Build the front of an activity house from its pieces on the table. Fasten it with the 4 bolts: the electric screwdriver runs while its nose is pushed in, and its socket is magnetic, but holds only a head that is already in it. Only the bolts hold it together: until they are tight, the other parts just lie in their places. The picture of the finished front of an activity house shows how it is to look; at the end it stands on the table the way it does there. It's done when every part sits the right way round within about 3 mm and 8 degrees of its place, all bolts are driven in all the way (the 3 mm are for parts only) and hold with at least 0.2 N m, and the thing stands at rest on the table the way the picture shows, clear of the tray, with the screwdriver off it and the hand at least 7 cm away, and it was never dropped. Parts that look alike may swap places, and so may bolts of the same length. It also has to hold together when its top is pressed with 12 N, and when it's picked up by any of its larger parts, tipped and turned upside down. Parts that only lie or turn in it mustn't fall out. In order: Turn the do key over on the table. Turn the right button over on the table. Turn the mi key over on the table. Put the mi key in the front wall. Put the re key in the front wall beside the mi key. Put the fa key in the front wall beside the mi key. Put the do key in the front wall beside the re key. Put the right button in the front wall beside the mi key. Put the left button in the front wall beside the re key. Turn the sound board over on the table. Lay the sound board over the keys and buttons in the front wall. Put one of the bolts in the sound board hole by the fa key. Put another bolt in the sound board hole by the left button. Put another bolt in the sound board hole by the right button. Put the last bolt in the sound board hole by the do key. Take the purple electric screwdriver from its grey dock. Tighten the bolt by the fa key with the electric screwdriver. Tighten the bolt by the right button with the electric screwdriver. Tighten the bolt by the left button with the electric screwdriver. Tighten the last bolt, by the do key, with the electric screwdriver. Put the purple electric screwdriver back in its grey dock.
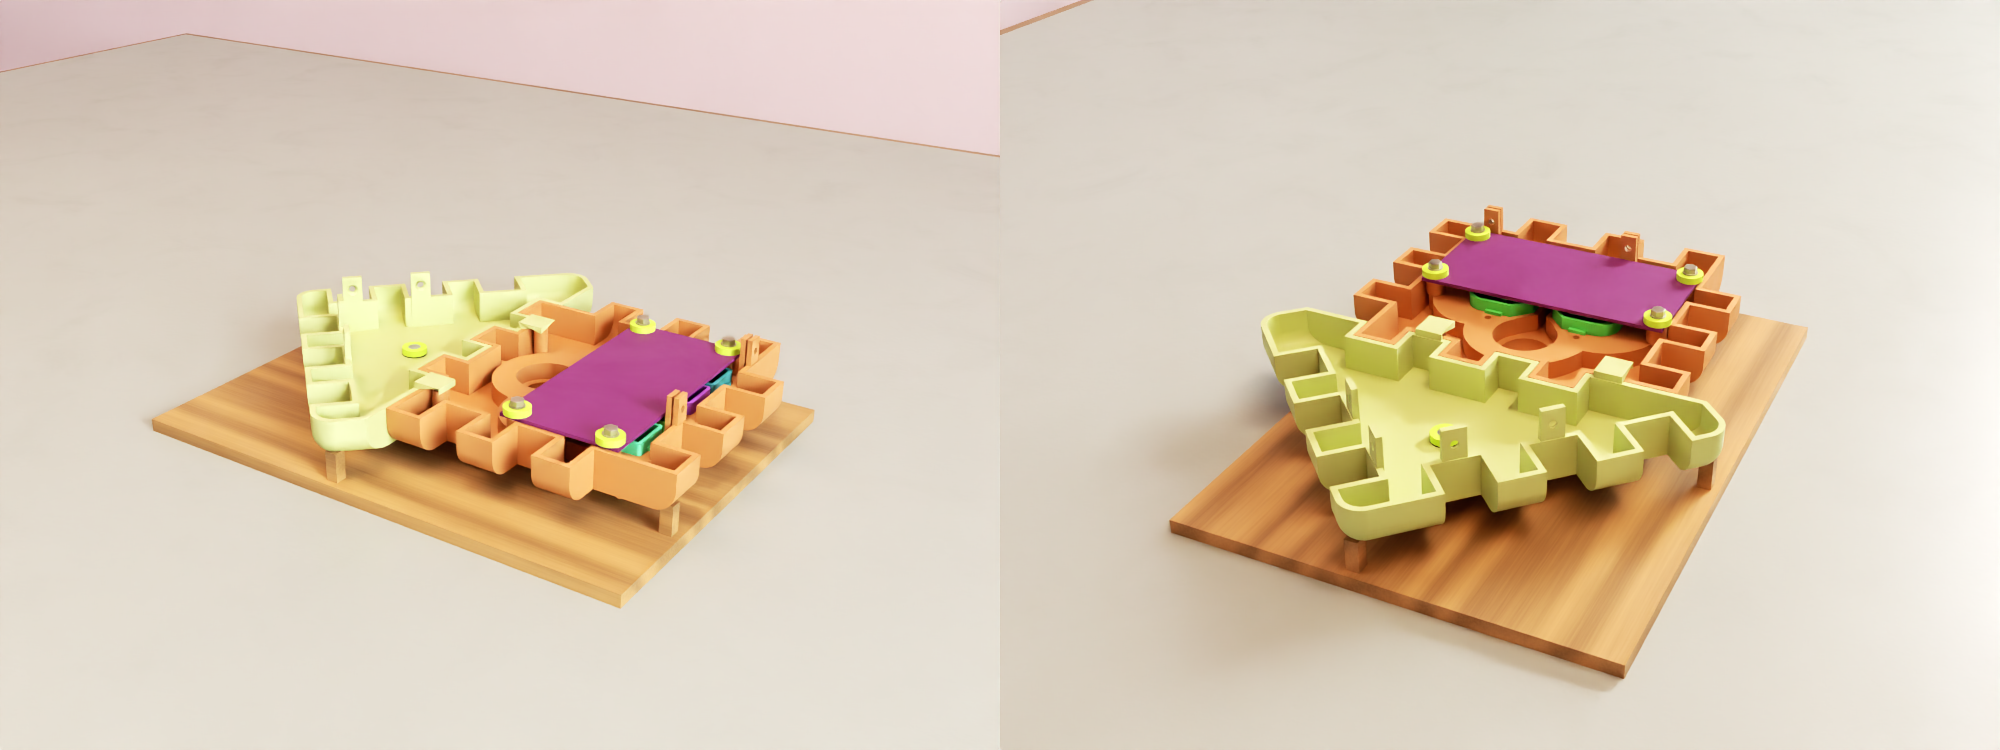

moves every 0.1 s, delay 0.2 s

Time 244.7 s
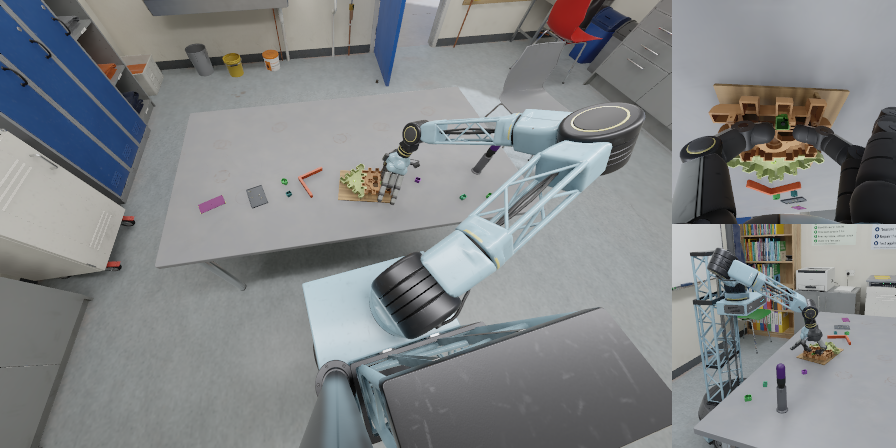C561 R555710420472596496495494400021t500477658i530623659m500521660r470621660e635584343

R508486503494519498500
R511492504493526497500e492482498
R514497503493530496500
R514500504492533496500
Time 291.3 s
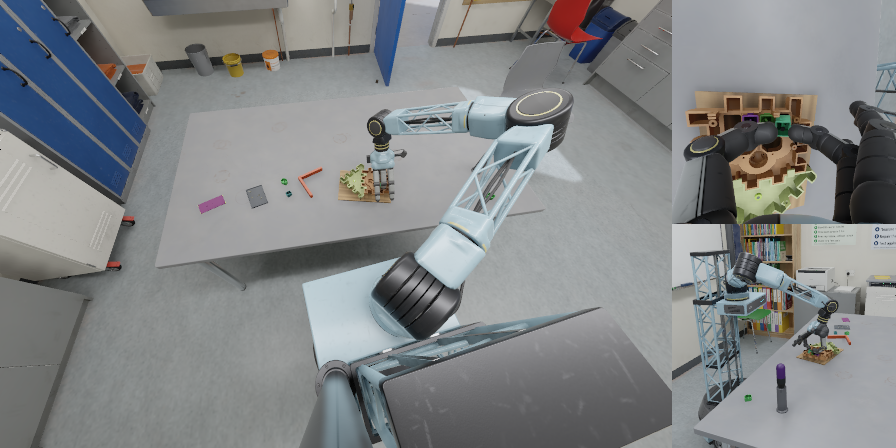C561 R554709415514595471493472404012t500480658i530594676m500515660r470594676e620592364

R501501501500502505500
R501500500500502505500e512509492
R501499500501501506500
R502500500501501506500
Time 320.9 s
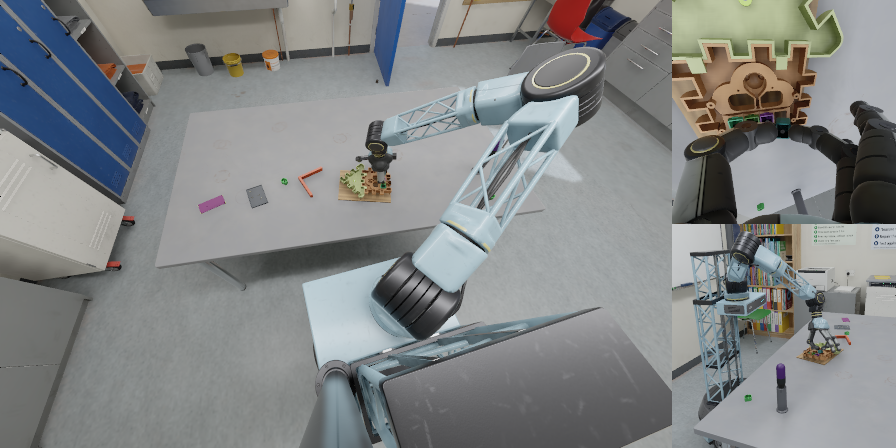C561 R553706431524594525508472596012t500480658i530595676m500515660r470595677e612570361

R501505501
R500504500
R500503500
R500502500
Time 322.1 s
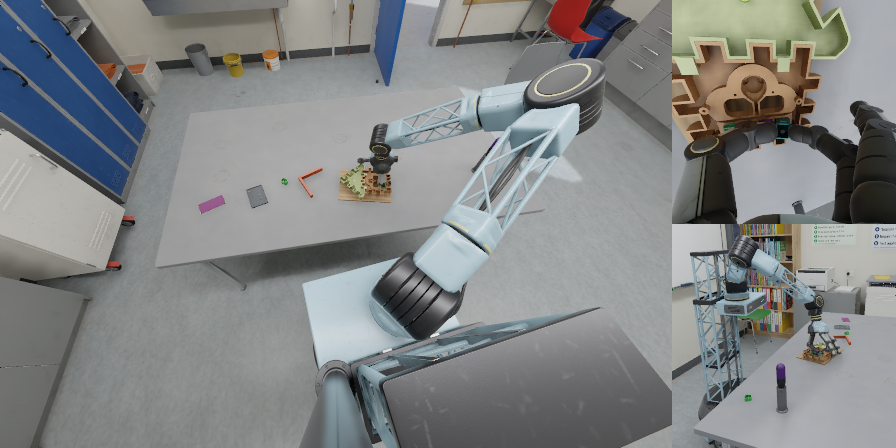C561 R554709431517595526508472596012t500480658i530595676m500515660r470595677e617574358

R501500500500499506500
R501500500501498506500
R501500500501498506500
R502500500500498505500
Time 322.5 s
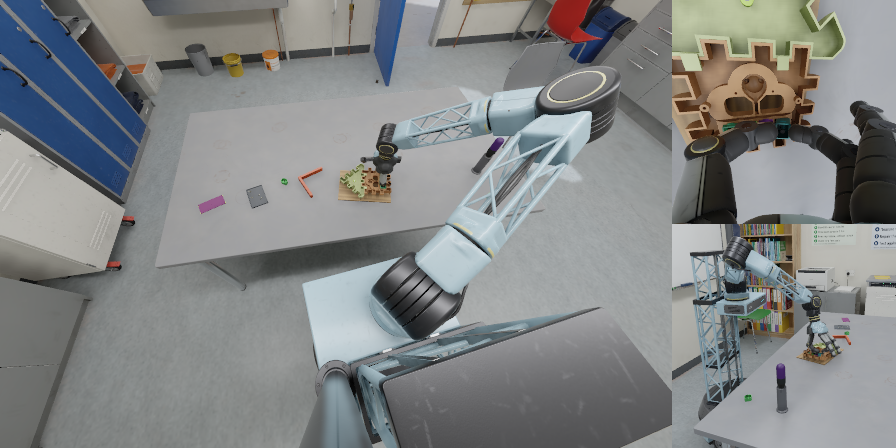C561 R554709431508596527508472596012t500480658i530595676m500515660r470595677e623576353

R501500500500499505500
R501500499501499506500
R502501499501498506500
R501501500500498506500
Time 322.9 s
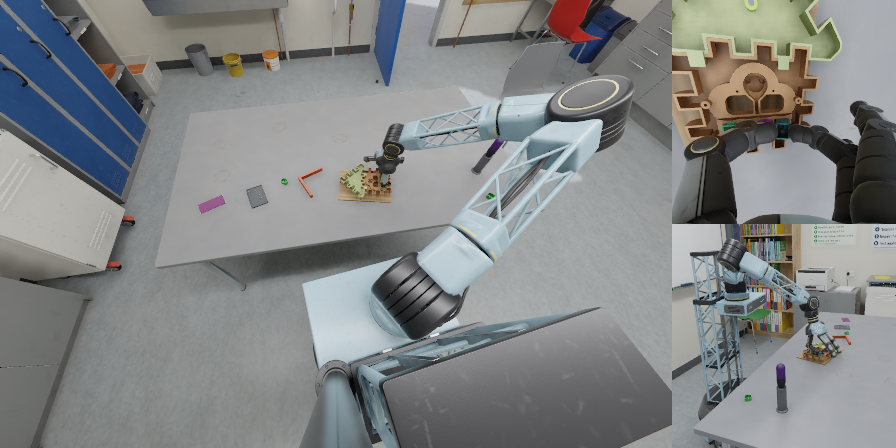C561 R554709431500596528508472596012t500480658i530595676m500515660r470595677e628577349

R501500500500498506500e513510490
R501500500501498505500
R501500499501499505500
R500500500500499505500
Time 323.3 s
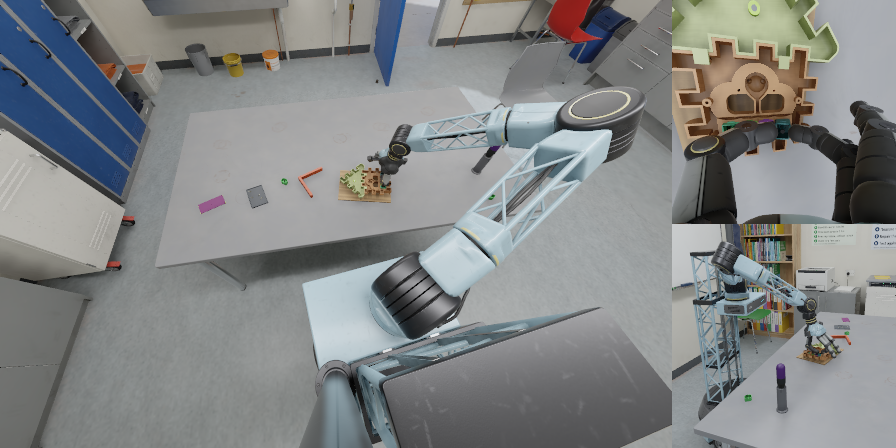C561 R555710431491595528507472596012t500480658i530595676m500515660r470595677e633581345

R501500499500499504500
R501499499500499503500
R500499499498500502500
R500500499497500501500
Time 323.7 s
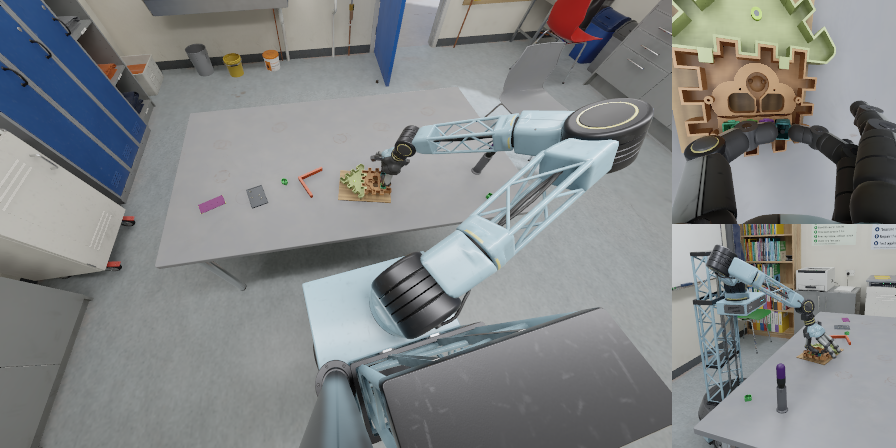C561 R555710431484595528507472596012t500480658i530595676m500515660r470595677e636583342

R500501500496500501500
R500500500495500501500
R500501500494500501500m500493497
R500501501494500501500
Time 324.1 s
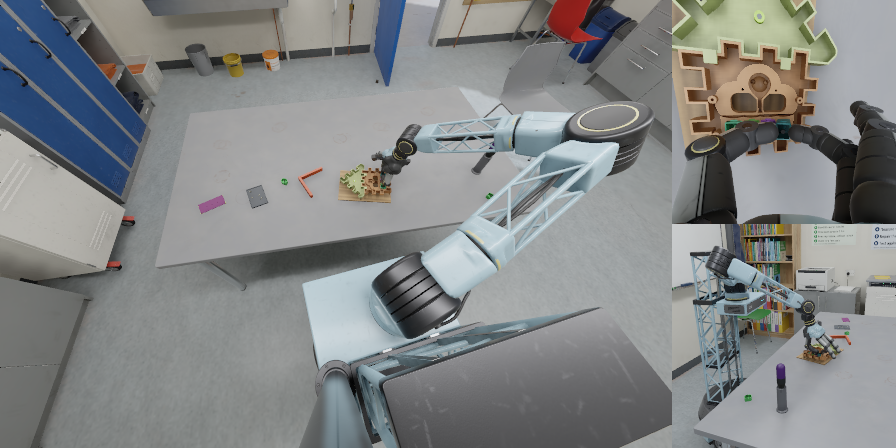C561 R555710431482596524508477597012t500481658i530595676m500516660r470595677e636584343

R500501501494500501500
R500501501494500501500
R500500501495500501500
R500500501495500501500
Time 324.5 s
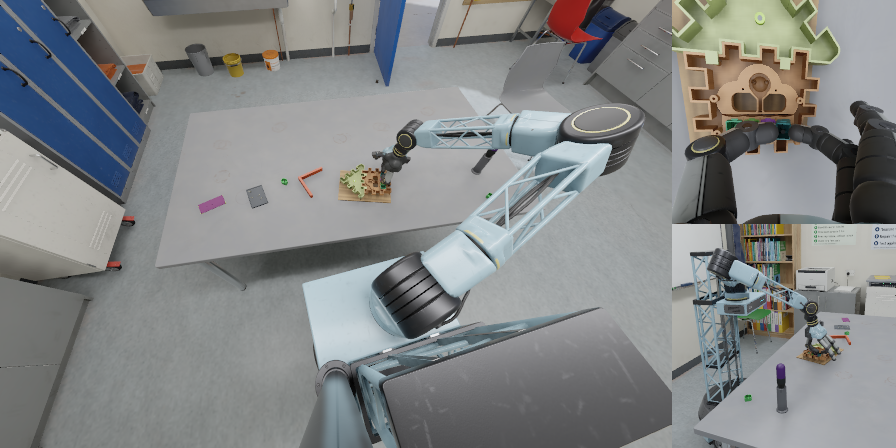C561 R555710431481597515508486599012t500481658i530595676m500516660r470595677e635587345

R500501501495500501500e499510505
R500502501494500500500
R501502501494500500500
R501501502495500500500
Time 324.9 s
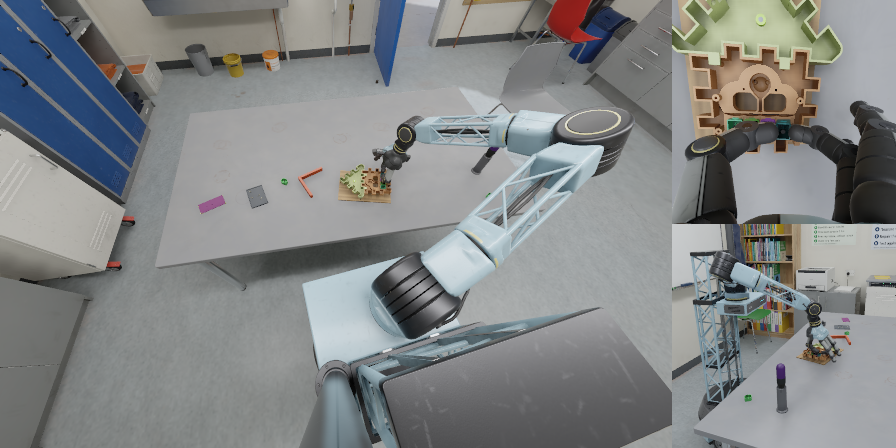C561 R555710431479598507508494599012t500481658i530595676m500516660r470595677e635590347

hold
hold
R500500500
hold
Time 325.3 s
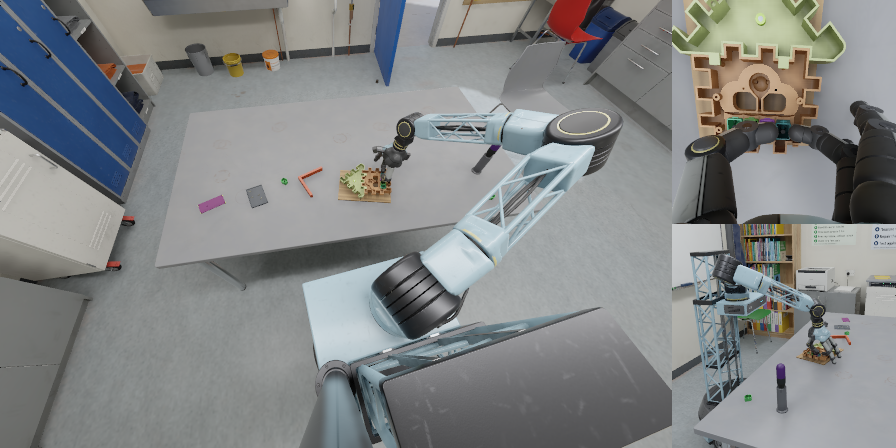C561 R555710431479598502508500600012t500481658i530595676m500516661r470595677e634592349

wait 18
Rm500493496
hold
hold
hold
hold
hold
hold
hold
R500500500500500499500
R499500500500500497500
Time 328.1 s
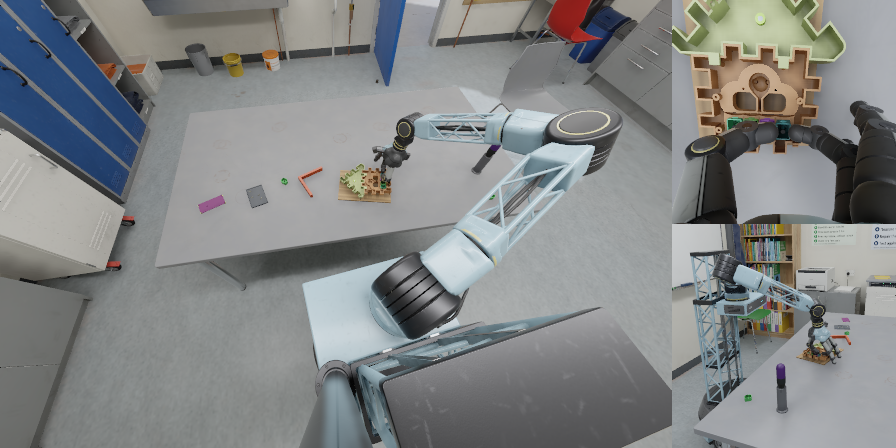C561 R555711431479598502508500600012t500481658i530595676m500516660r470595677e634592349

R499500501499500495500
R499499501499499495500t500503498
Rt500502499m500497498
R500500500500500498500t500501500m500501500
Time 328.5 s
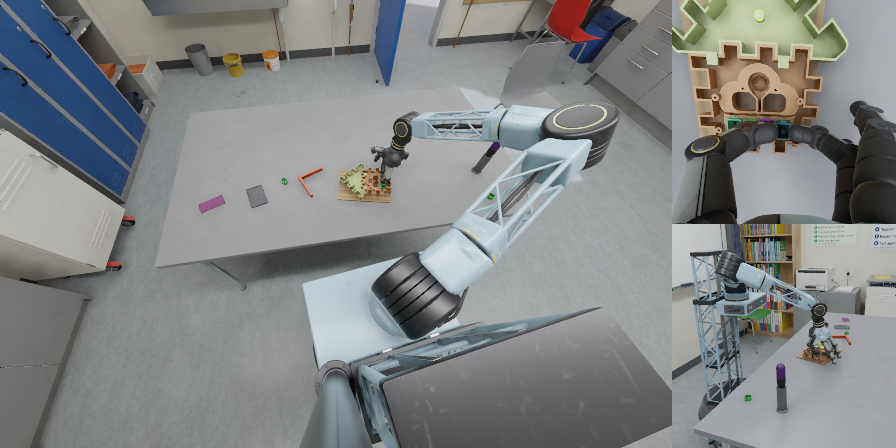C561 R555711432485599501508500600012t500481658i530595676m500515660r470595677e631589352

Rt500499500
R499500500500500500500
Rt500498500m500502500e503504499
Rt500496500i500511494m500504500r500511494
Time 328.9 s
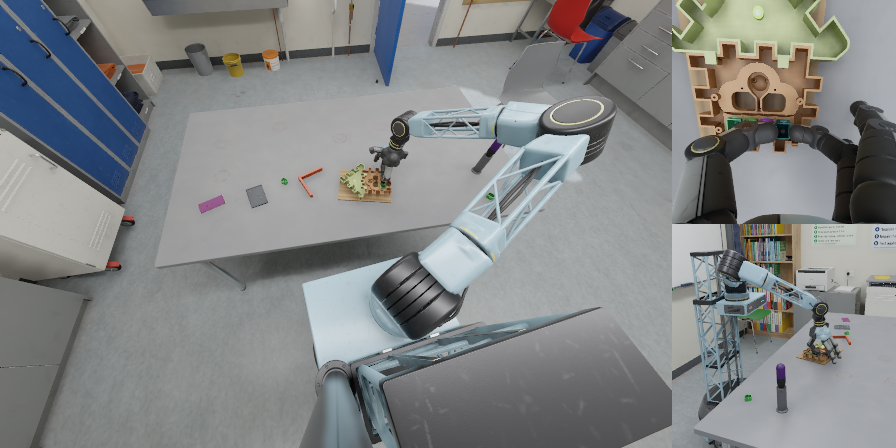C561 R555711432487599501508500600013t500480658i530595676m500516660r470595677e630588352

Ri500517491m500505500r500517491
Ri500517490r500517490
Ri500516489r500516489
Ri500513490r500514489
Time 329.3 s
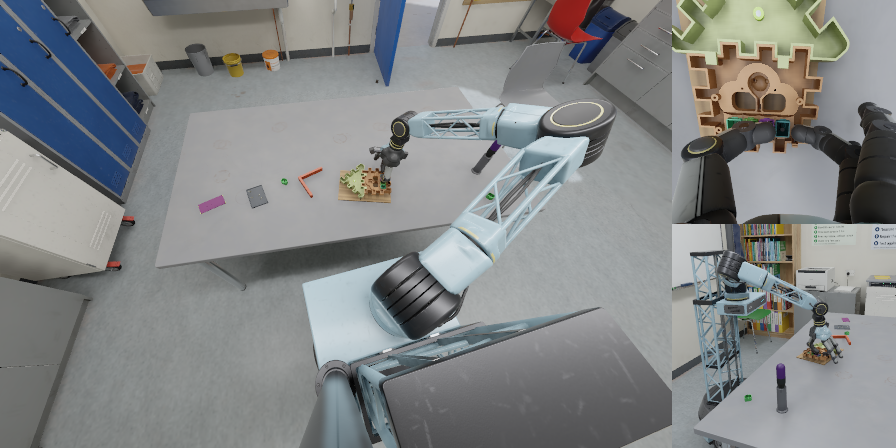C561 R555711432486599501508500600020t500477658i530610669m500521660r470609669e630589352

Ri500511491r500512491
hold
Ri500504497r500503497
Rt500501500
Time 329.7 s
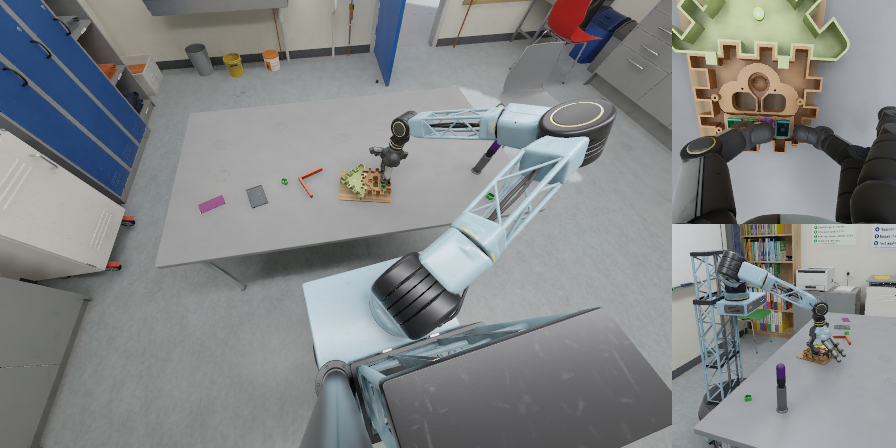C561 R555711432486599501508500600022t500476658i530623658m500521660r470624658e630589352

Rr500500499
Rr500505496
Rr500505496
hold
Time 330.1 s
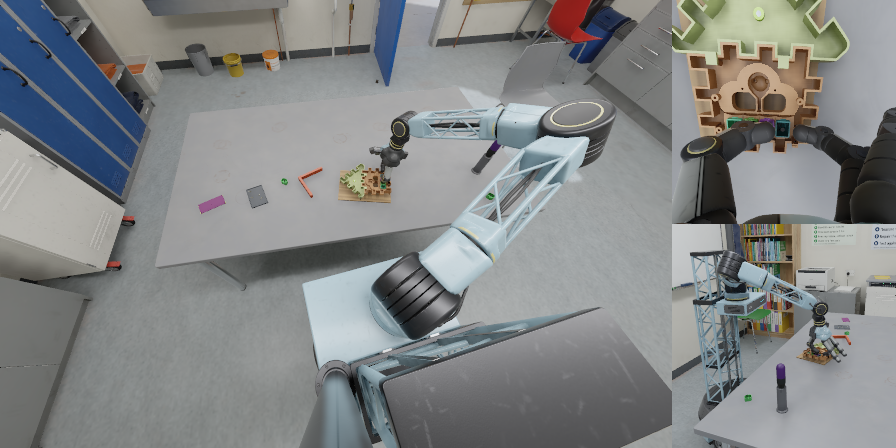C561 R555711432486599501508500600021t500477658i530625657m500521660r470620661e630589352

hold
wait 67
R500499500
R500497499
R498493499
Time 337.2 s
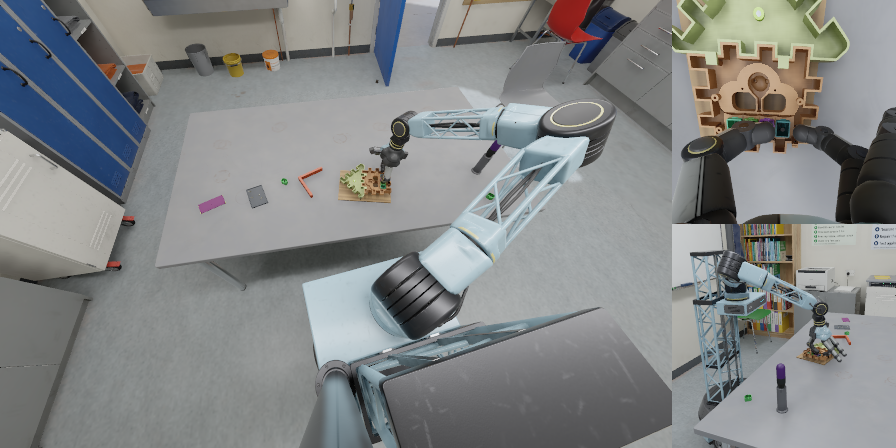C561 R555711432486599501508500600021t500477658i530625657m500521660r470625657e630589352

R495489500500499500500
R486487500500496499500t500496500m500503500
R473487500501493499500t500493500m500507500e487493511
R460490499501490499500t500493500e482497518
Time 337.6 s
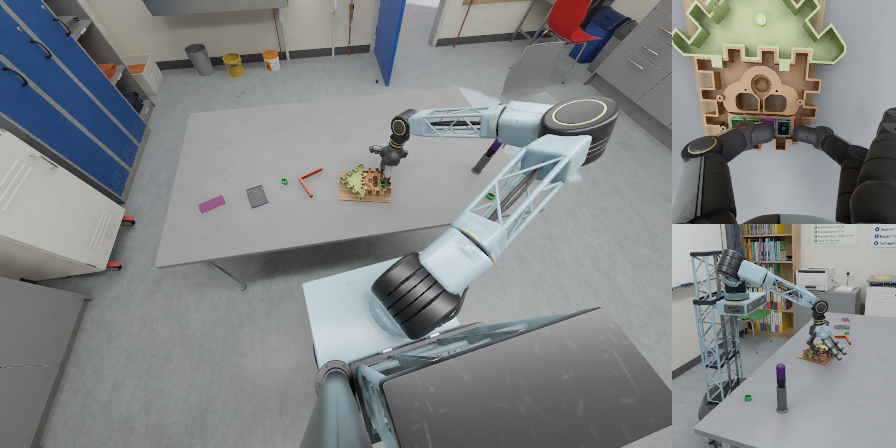C561 R553707431486599501506500600021t500477658i530625657m500521660r470625657e629586353

R451497498501487498500e475500525
R446500499501485498500
R445499499502485498500e468501528
R446497497502485498500t500499500
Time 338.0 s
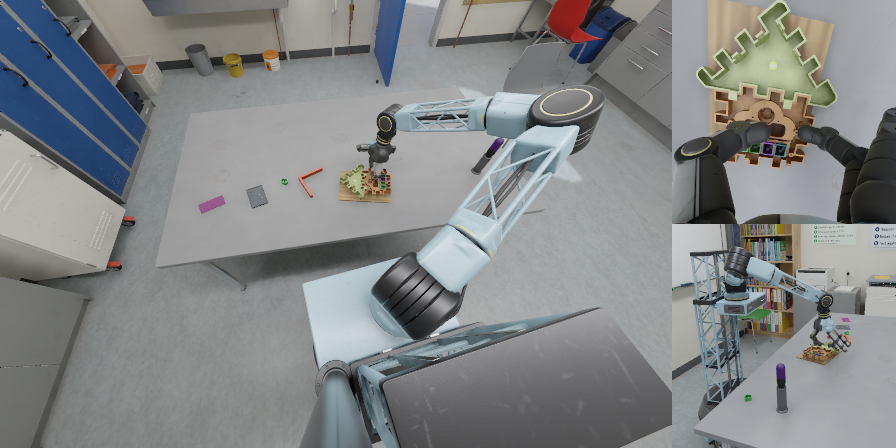C561 R535705431489599500489499599034t500471658i530625657m500528661r470625657e618585363

R445499494501485498500e467503526
R443500495501485498500
R443502496501484499500e461507527
R443503498501484499500e460510526
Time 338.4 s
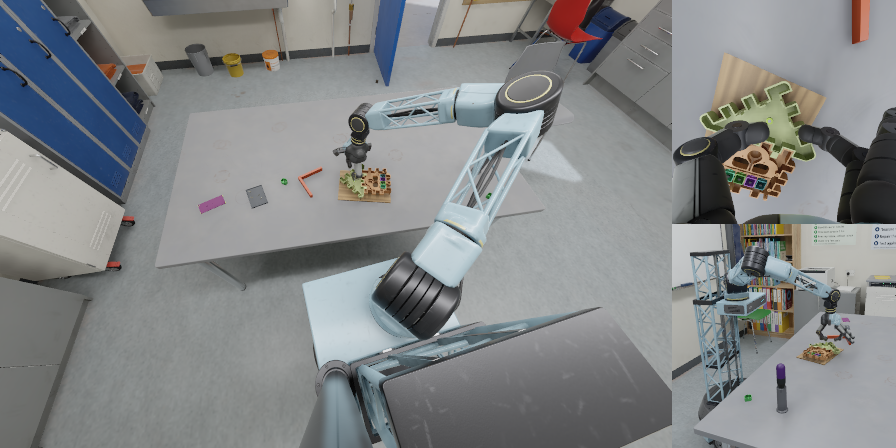C561 R511704430492600500467498594035t500470658i530625657m500528661r470625657e603586375

R444504499501485498500e457511525
R443505499501485498500
R441505499502485499500e452512521
R443505499501485499500
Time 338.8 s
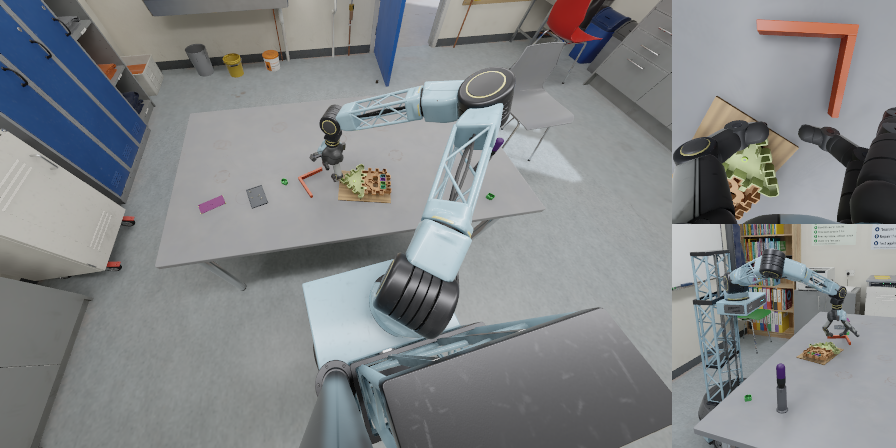C561 R486706429495600499445498584036t500469658i530625657m500528661r470625657e583590386

R446504498501485498500e453513516
R445503497501484498500
R443503496501484499500e450512512
R446502496501486499500
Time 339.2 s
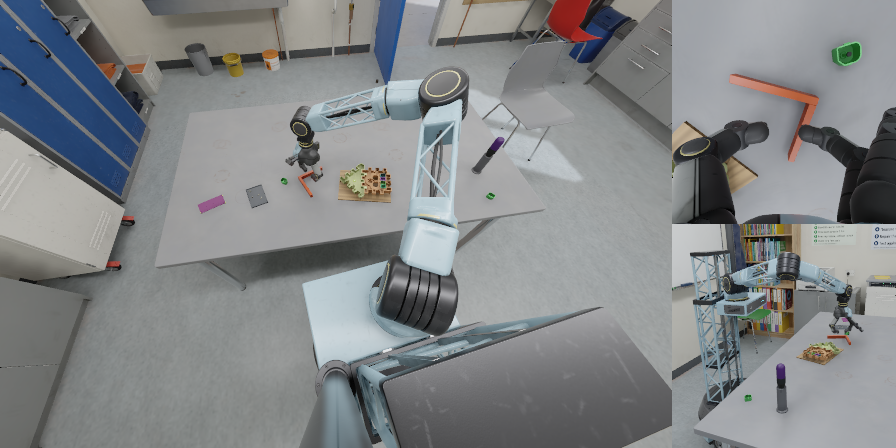C561 R462707428498600499428499569036t500469658i530625657m500528661r470625657e562595394

R453502497501488499500e457510506
R465502498501491499500
R479503499500495500500
R491502500500497501500
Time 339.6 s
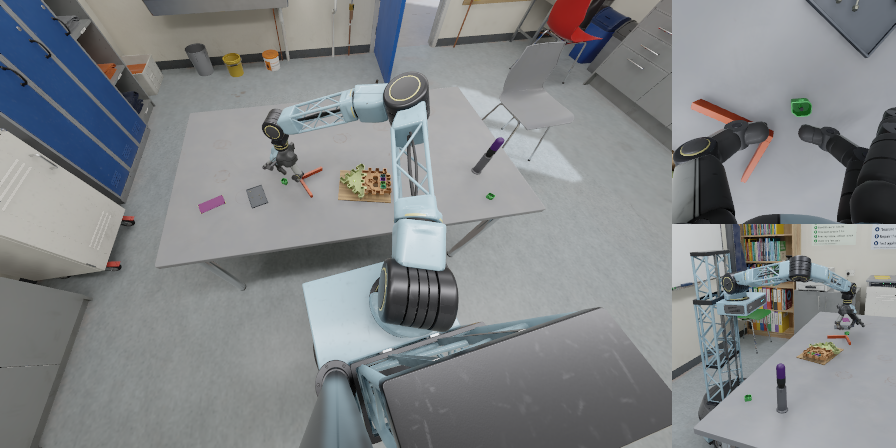C561 R440708427500600499415501553036t500469658i530625657m500528661r470625657e543600397

R498501500
R500500500501500500500
hold
hold
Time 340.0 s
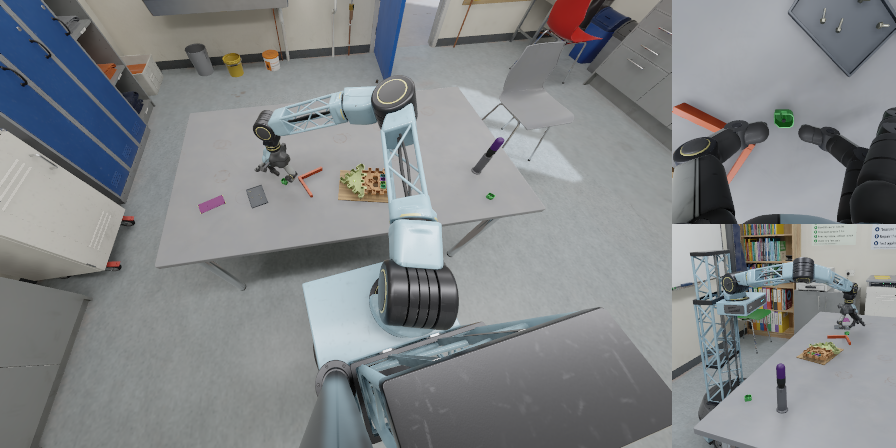C561 R436709427500600499413500549036t500469658i530625657m500528661r470625657e540601397

hold
hold
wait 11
R499503500500499500500
R499508500500498500500e500508502
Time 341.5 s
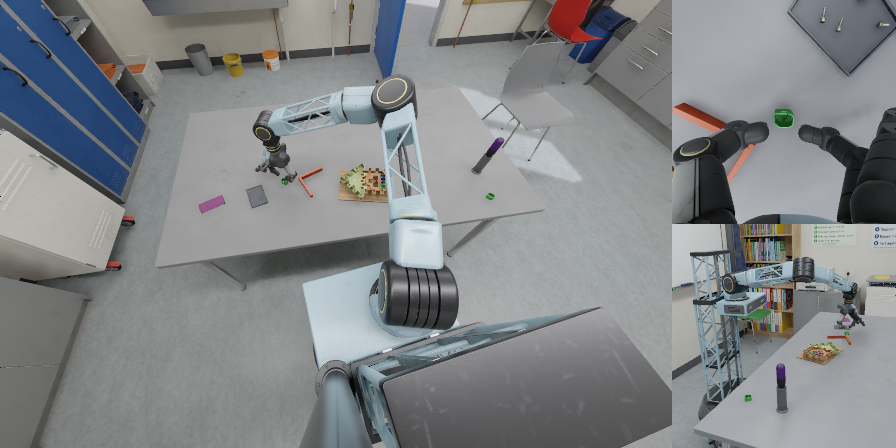C561 R436709427500600500413500550036t500469658i530625657m500528661r470625657e540601397

R499512501500498500500
R499514501500498500500
R499513500
R500509500
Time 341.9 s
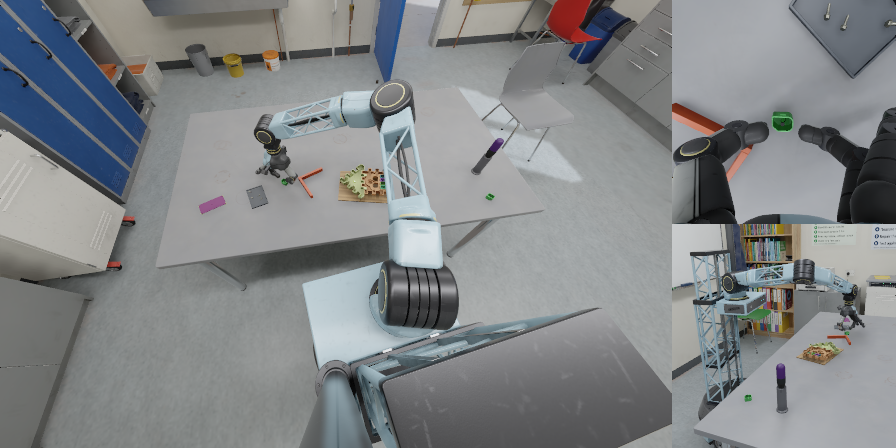C561 R435715427500600500412501547036t500469658i530625657m500528661r470625657e539605398

hold
R500501500
Rt500503500m500497500
Rt500506500m500494500
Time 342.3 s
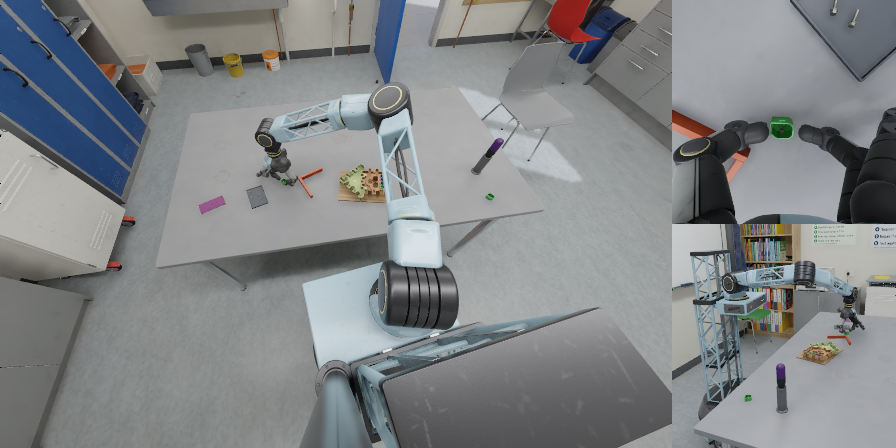C561 R435717427500600500412501547036t500469658i530625657m500528661r470625657e539606398

hold
Rm500494500
Rt500503500m500495500
Rt500498499m500499499
Rt500500499i500498501m500496498r500498501
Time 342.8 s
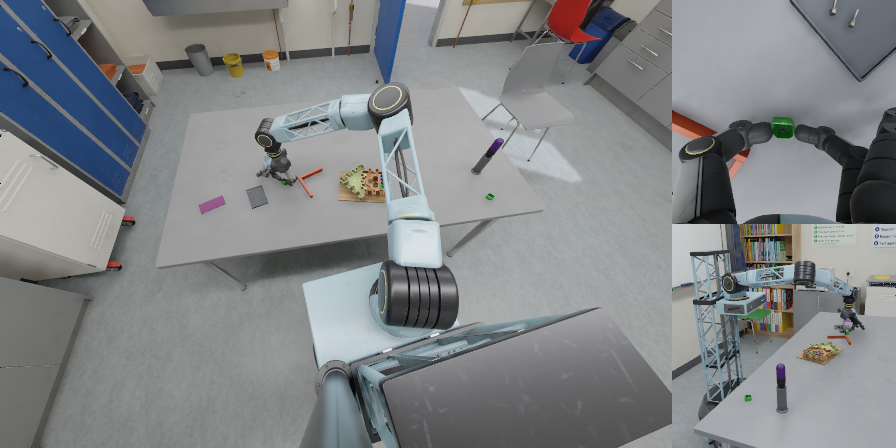C561 R435717427500600500412501547025t500474658i530625657m500522661r470625657e539606398

Rt500501498i500495505m500495497r500495505
Rt500503499i500493506m500494498r500493506
Ri500492506r500492506
Rt500504499i500492506r500492506
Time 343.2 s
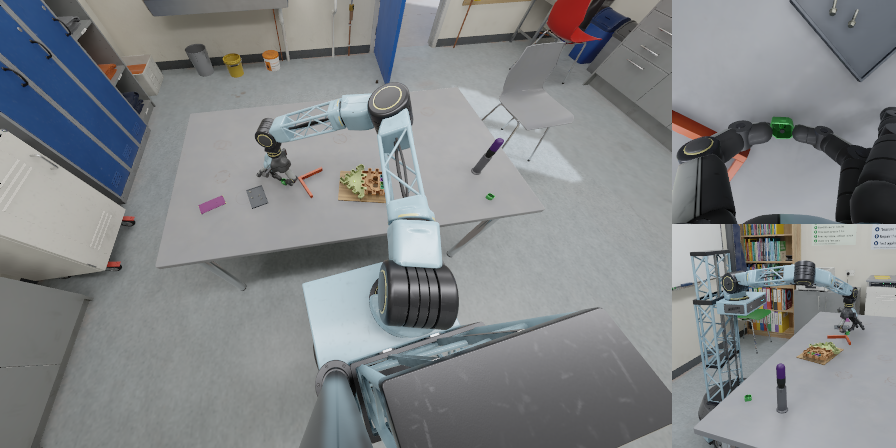C561 R435717427500600500412501547023t500474658i530621660m500520659r470621660e539606398

Ri500492506m500494498r500492506
Ri500492505r500492505
Ri500492505r500492505
Rt500504498i500492505r500492505
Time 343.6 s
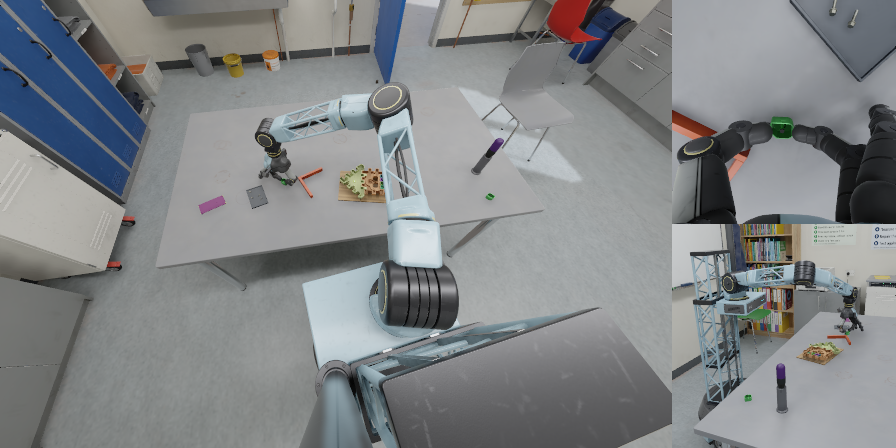C561 R435717427500600500412501547023t500474658i530611668m500520660r470611668e539606398

Ri500492505r500492505
Ri500492505r500492505
Ri500494503r500494503
hold
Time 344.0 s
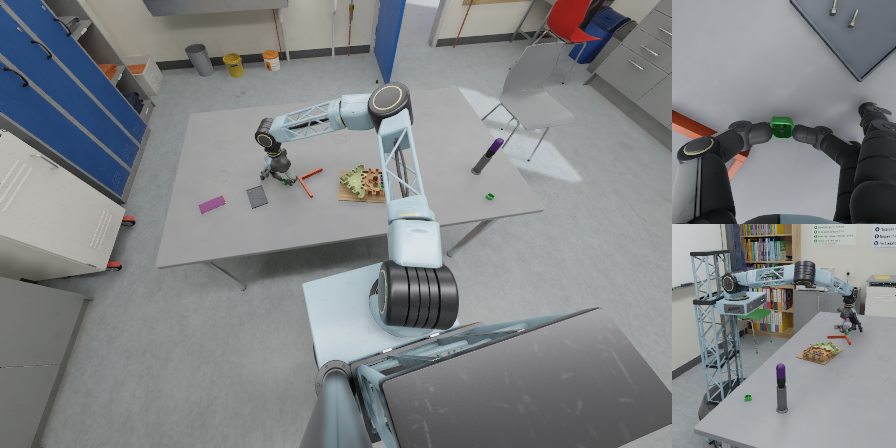C561 R435717427500600500412501547023t500474658i530601674m500520660r470601674e539606398

hold
Ri500497501r500497501
Ri500497501r500496501
Ri500496501
Ri500497501r500497501
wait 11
R501500500m500495498
R501498500
R503495501500499500500
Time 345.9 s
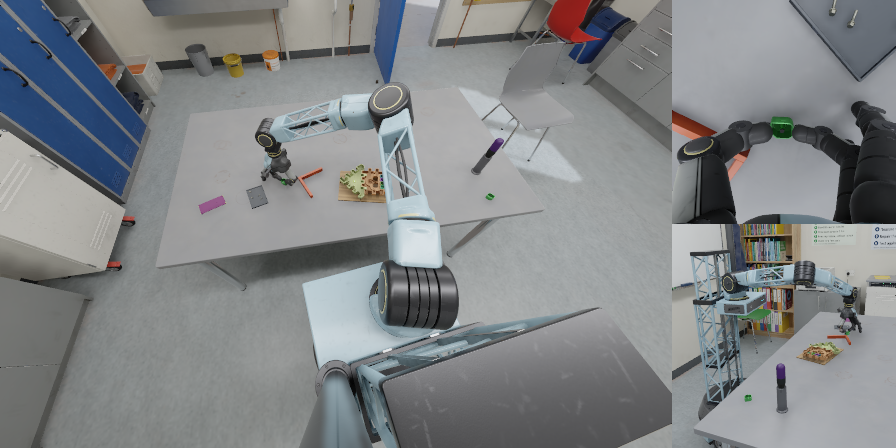C561 R435717427500600500412500547023t500474658i530596675m500520660r470596675e539606398

R509491503499496500500e511498499
R517487505499492501500
R528485506499488502500
R538484507499484502500t500504498m500494498e541494496
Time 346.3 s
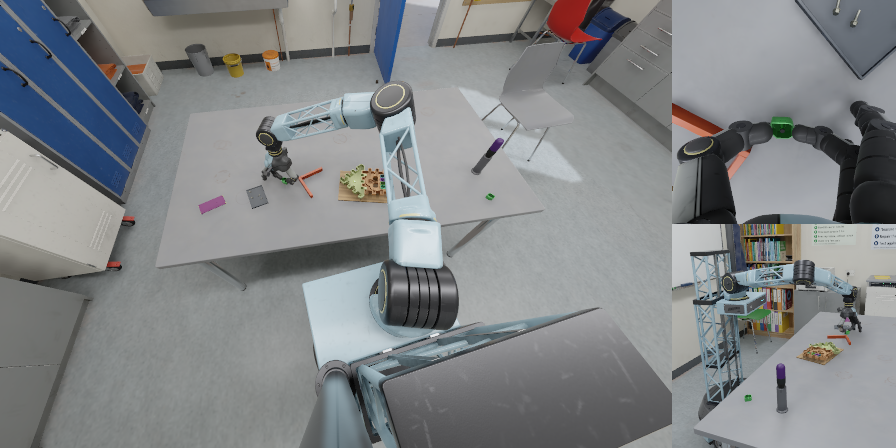C561 R438714428500600499410500543023t500474658i530595676m500520660r470595676e544604397

R544487508498481502500
R545490508498479503500e547501493
R545492507499479503500
R546493506499479503500e546503490
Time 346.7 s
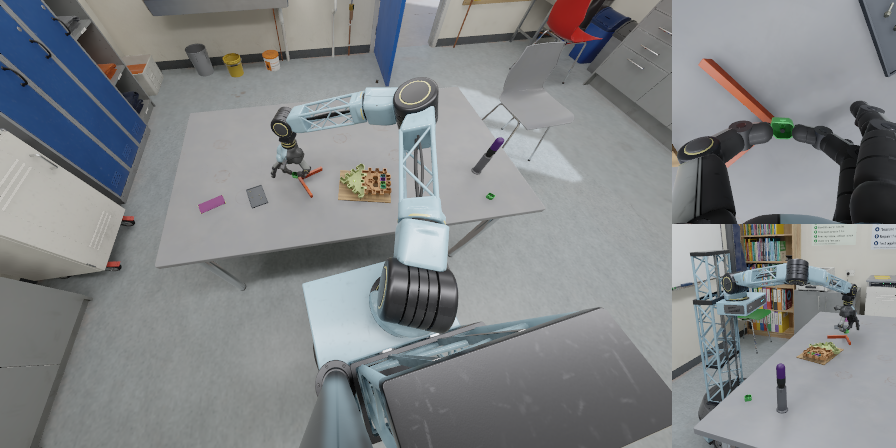C561 R455708431496600497402497518023t500474658i530595676m500520660r470594676e563602395

R545494505499479503500
R545495504499480503500e543506487
R544495501499480503500
R544494500499479504500e541505483
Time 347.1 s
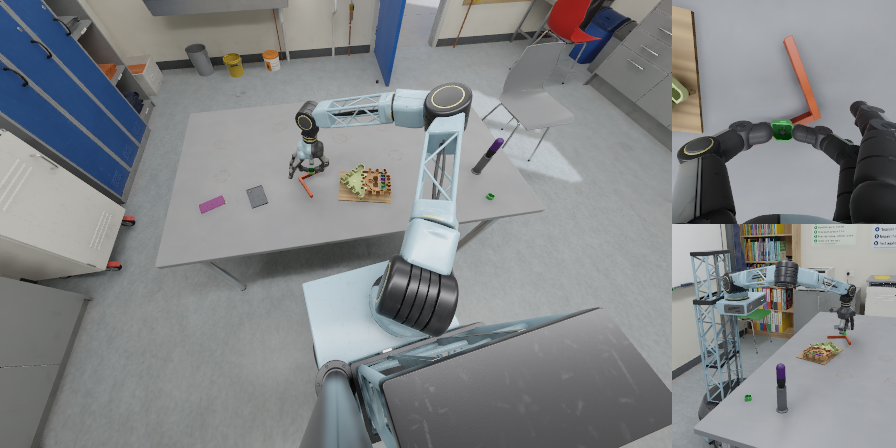C561 R474705433492600495401492486022t500474658i530595676m500520660r470594676e583603389

R544493499500478504500e542506481
R546494497500478504500
R549495495501477505500e544508476
R552498493501475505500
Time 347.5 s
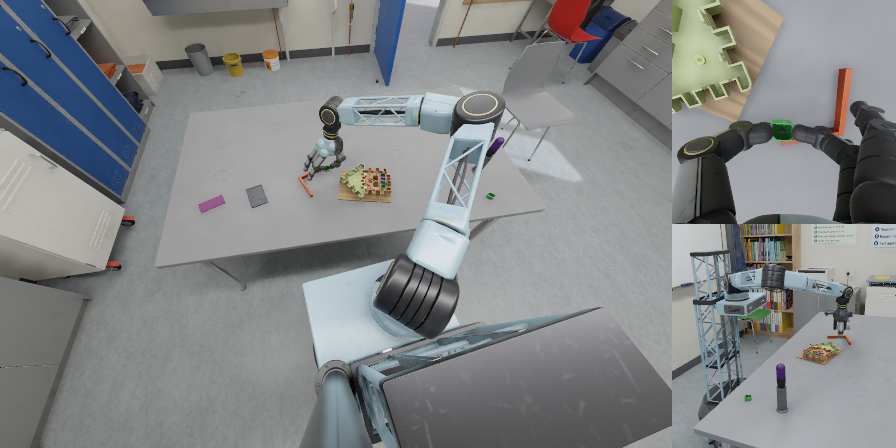C561 R494702433488599492412486455022t500474658i530595676m500520660r470594676e601605381

R554499491501474506500e545514470
R553500489501473506500m500494497
R554501487502473507500e542516466
R552501486502473507500
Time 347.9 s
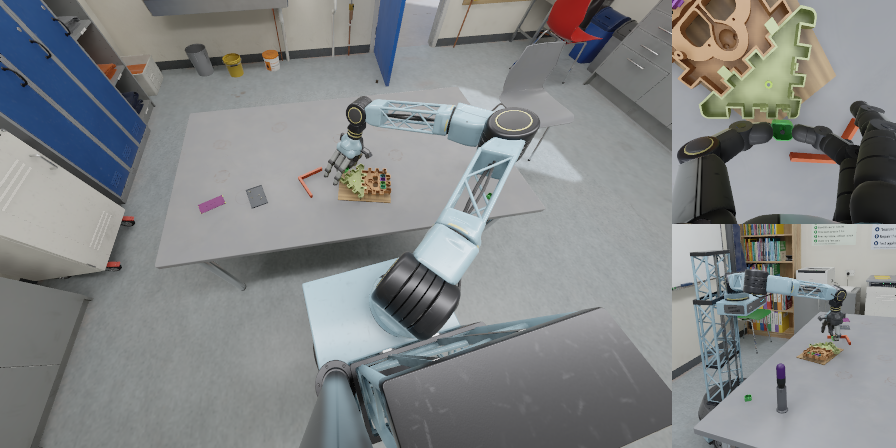C561 R517701429483598488437480425022t500474658i530595676m500520660r470594676e621610368

R549503486503474507500e534517466
R544504487503476506500
R535505488502481505500e521515475
R524505491501487503500
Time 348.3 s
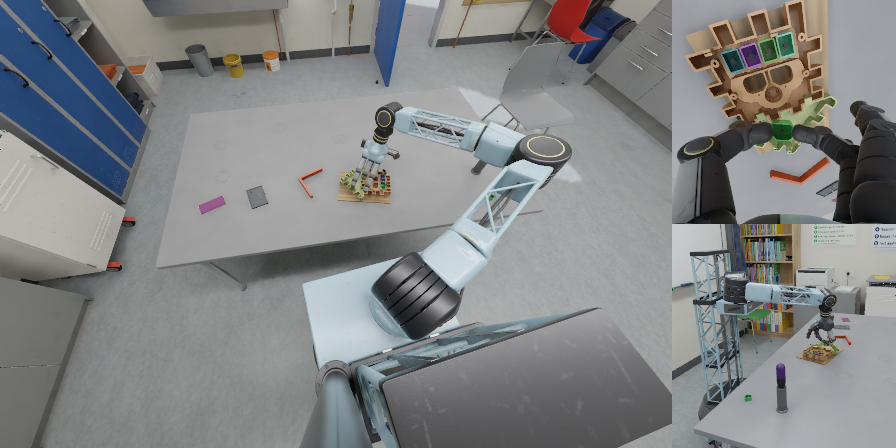C561 R539702423478596485474479406022t500474658i530595676m500520660r470594676e637618352

R512505494500493501500
R505504497500497500500
R501503499500499500500
hold
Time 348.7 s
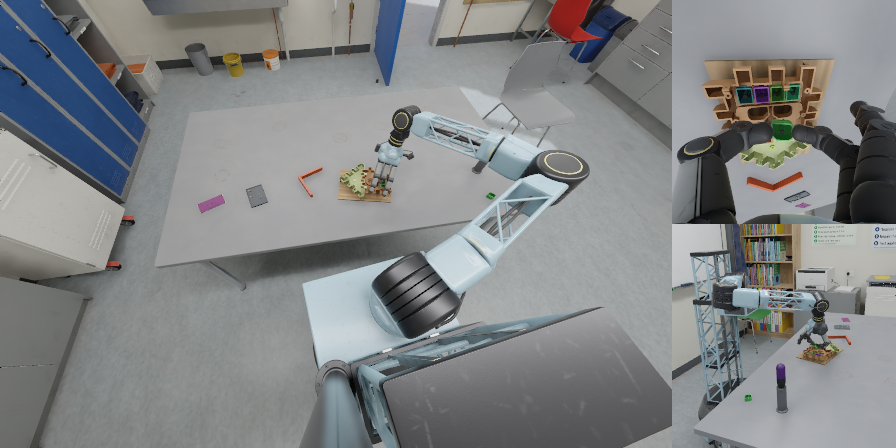C561 R547703420476596483491480402022t500474658i530595676m500520660r470594676e641620347

hold
hold
hold
hold
hold
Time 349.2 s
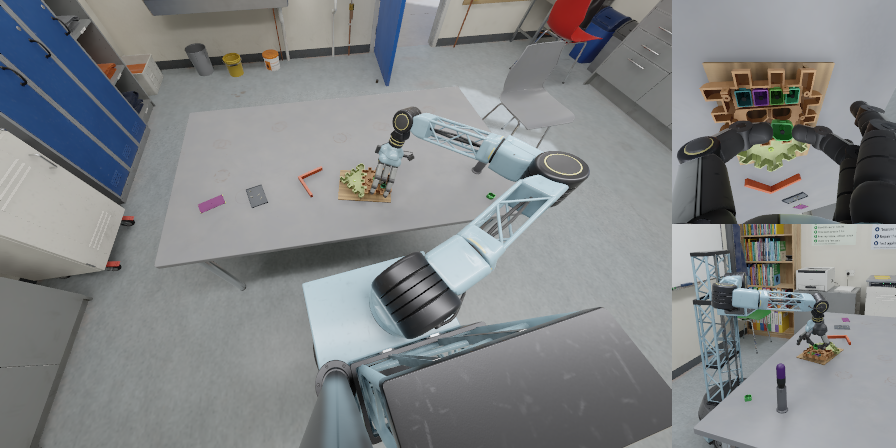C561 R548703419476596483492480402022t500474658i530595676m500520660r470594676e641620347

hold
hold
hold
hold
hold
Rt500504499
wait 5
